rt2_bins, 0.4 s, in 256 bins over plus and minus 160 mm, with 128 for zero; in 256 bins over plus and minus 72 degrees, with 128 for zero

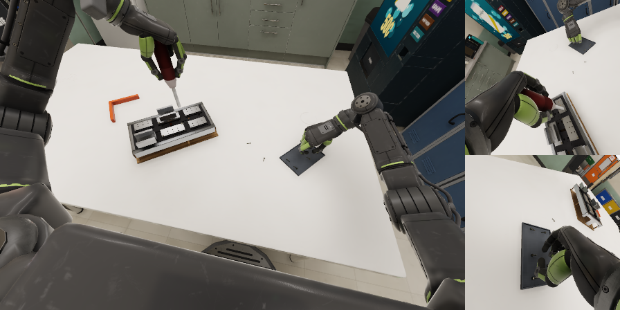R 517 -185 21, -1 4 -100, -37 93 4, 5, tips 17 33 106, 18 62 108, 6 43 74, -10 41 66, -21 39 59. L 477 259 305, 0 2 -100, -64 77 2, 26, tips 15 -22 124, 23 -63 125, 6 -64 125, -10 -43 56, -22 -42 51. Base. Head 12 56. Camera 93 16 558, 55 12 -83, 21 -98 0

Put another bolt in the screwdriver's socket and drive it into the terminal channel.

0 127 128 126 128 128 127 240 128 128 128 128 128 128 128 128 128 128 128 128 128 128 128 128 128 128 128 128 128 225 128 128 128 128 128 128 128 128 128 128 128 128 128 128 128 128 128 128 128 128
